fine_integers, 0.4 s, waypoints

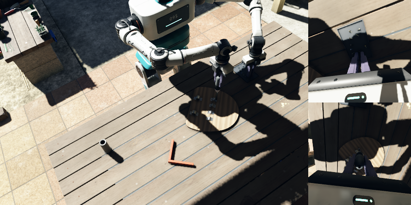R 470 66 179, 0 0 -100, 100 -1 0, 31. L 444 349 22, 4 0 -100, 19 98 0, 10. Base. Camera 1113 -584 1287, -54 21 -81, 51 85 -12
47030,6557,17899,-22246,-22109,-12,3149,44382,34879,2213,2894,30923,-10,960,0,0,0

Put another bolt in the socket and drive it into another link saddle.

47354,6728,17787,-22262,-22120,55,2179,44309,34824,1353,3035,30904,-13,1260,-13,-4,-4
